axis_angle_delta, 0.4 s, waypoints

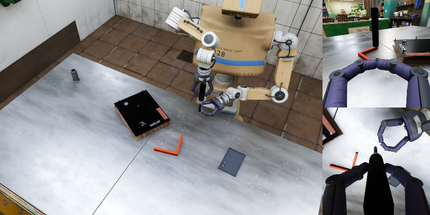R 416 -107 271, 3 4 -100, -28 96 3, 22, tips 0 -19 145, 0 19 146. L 404 -94 119, 74 -67 -6, -67 -74 0, 0, tips 0 8 130, 0 -5 131. Base. Camera 1404 -58 1270, -64 -17 -75, -25 97 0

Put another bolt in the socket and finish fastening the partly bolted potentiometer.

right position: -1.0 0.7 -0.5; rotation: 0.31 0.18 0.93 0.2; gripper: 0.7; thumb: 0.0 2.9 -1.4; index: 0.0 -4.1 -2.5
left position: -0.1 -0.8 0.0; rotation: -0.51 -0.56 0.65 2.3; gripper: 0.0; thumb: 0.0 -0.4 -0.3; index: 0.0 0.8 -0.5
base: 0.0 0.0 0.0
